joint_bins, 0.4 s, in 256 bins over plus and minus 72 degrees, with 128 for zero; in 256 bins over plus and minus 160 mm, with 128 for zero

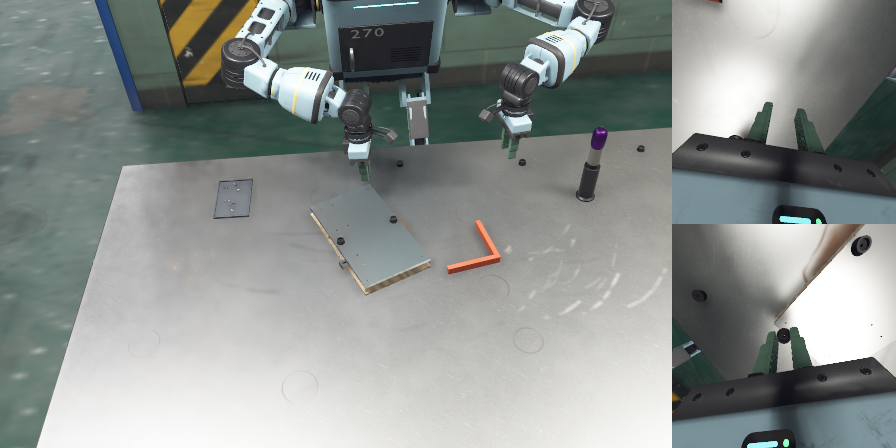R joints 114 26 -103 98 -93 72 -9, 493 -83 85, 1 7 -100, 99 -16 0, 18. L joints 106 57 -86 109 -96 86 -28, 480 288 122, 1 -2 -100, -98 -17 0, 32. Torso joints 412. Base. Camera 1868 -92 1287, -70 -4 -71, 2 100 -8

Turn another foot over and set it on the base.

126 125 125 123 125 130 129 36 128 128 128 128 128 129 128 75 128 128 128 128
